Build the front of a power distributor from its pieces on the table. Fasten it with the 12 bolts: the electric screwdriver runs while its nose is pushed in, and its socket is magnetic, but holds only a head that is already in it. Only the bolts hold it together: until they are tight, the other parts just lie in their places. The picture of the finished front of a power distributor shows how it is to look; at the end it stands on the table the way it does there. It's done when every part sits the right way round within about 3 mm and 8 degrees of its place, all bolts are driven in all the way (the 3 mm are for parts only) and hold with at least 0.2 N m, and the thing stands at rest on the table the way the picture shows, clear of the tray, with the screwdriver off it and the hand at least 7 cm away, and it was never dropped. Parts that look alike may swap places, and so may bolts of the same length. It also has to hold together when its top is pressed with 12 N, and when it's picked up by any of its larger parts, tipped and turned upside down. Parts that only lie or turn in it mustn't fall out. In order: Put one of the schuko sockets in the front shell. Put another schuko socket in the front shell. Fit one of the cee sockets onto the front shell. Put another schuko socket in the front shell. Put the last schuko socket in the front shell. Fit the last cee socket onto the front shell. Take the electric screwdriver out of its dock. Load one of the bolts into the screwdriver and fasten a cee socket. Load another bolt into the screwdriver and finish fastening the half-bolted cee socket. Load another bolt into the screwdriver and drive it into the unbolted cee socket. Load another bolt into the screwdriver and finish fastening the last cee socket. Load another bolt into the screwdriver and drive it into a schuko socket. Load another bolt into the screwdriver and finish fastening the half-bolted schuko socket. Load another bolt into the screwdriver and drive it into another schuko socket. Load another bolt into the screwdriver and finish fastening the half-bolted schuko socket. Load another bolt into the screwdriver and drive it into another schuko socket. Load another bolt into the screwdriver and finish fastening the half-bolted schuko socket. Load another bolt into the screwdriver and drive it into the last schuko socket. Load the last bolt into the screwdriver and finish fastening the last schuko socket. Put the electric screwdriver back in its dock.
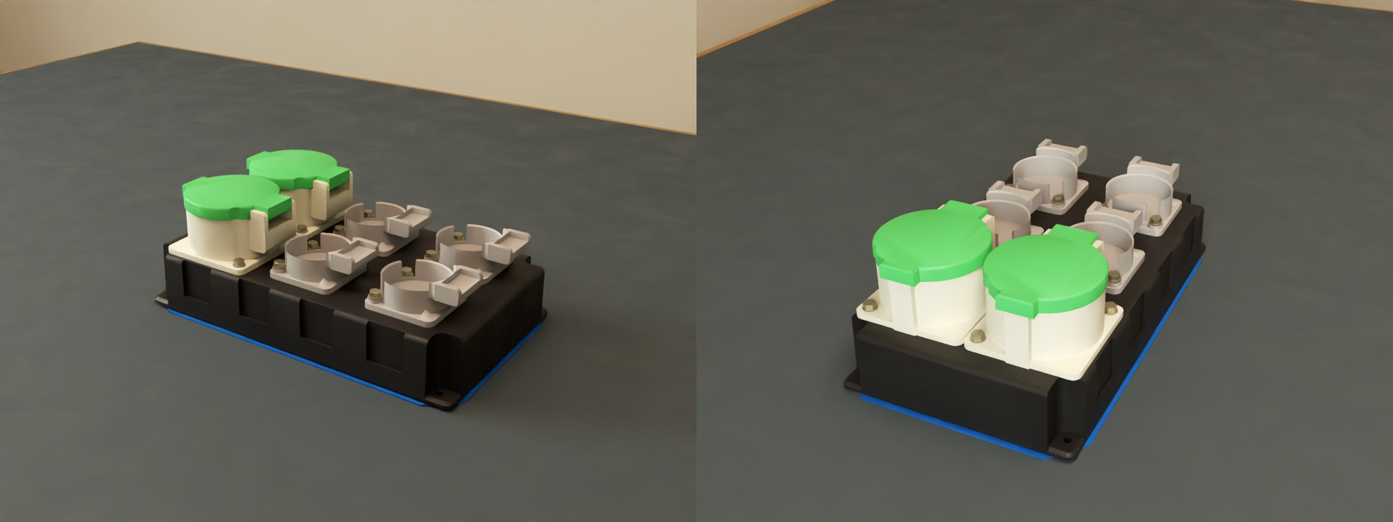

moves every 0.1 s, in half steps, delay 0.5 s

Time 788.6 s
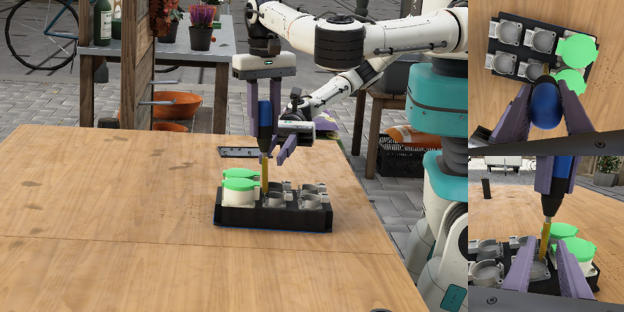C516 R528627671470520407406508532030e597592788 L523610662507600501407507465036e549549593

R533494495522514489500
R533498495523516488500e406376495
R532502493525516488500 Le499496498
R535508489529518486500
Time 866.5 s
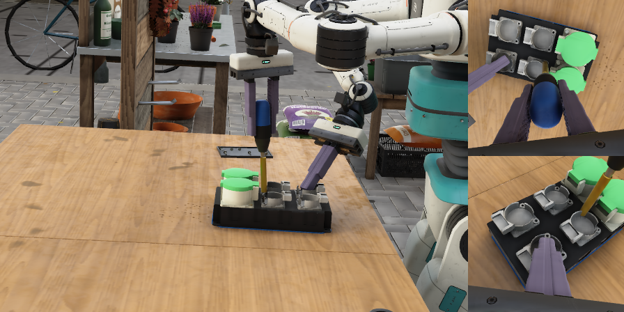C516 R548641663451571449428500569000e560554757 L521609661508600504407508465036e550549591

hold
hold
hold
L501498497
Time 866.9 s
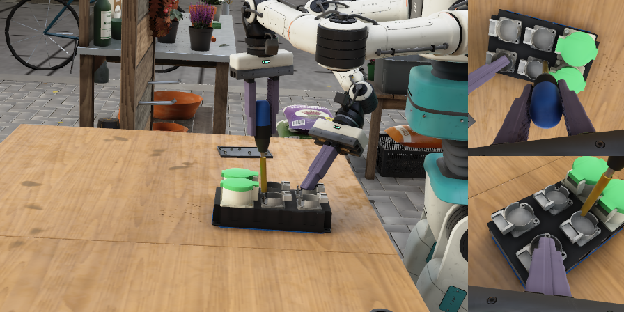C516 R548641663451571449428500569000e560554757 L521609661507600504407508465036e550549591

hold
L502496499
hold
L502494499
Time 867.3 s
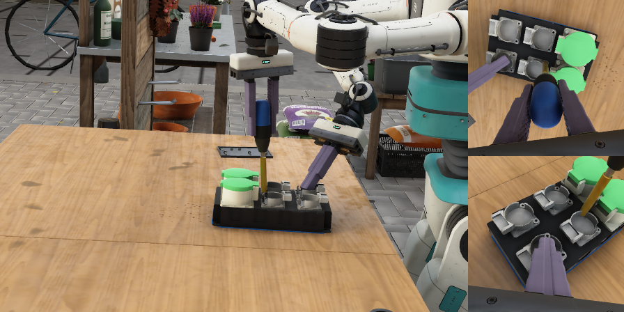C516 R548641663451571449428500569000e560554757 L521609661507600504407508465036e550549591

hold
hold
hold
hold
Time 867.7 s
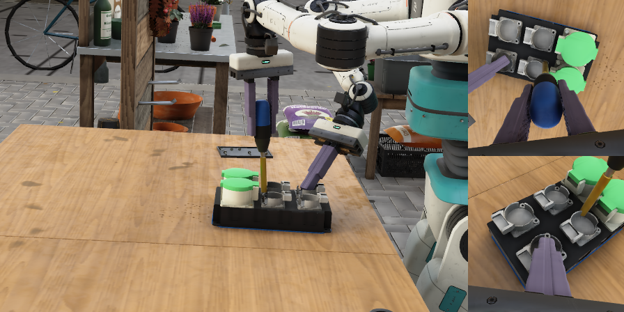C516 R548641663451571449428500569000e560554757 L521609661508600504407508465036e550549591

hold
hold
hold
hold
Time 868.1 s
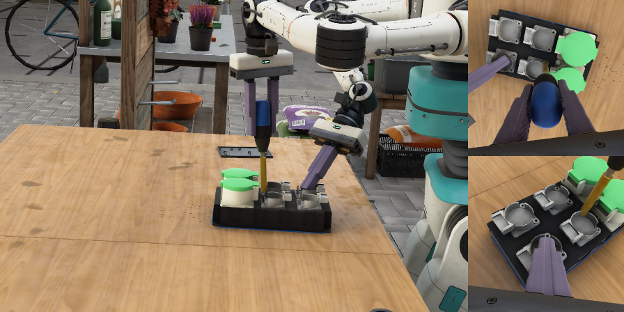C516 R548641663451571449428500569000e560554757 L521609662508600504407508465036e550549592

hold
hold
hold
hold
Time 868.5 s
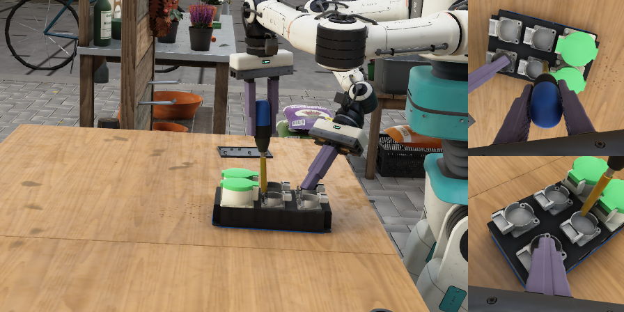C516 R548641663451571449428500569000e560554757 L521609662508600504407508465036e550549592

hold
hold
hold
hold
